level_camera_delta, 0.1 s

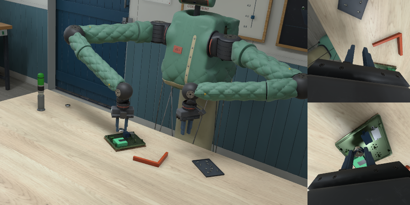R -90 831 1794, 0 100 1, 98 0 19, 31. L 229 770 1694, 0 100 0, -87 0 -49, 24. Base. Camera 898, 3 35 94, 100 -9 0

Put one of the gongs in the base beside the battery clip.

R545495475499477500496 L500499500 B500500500
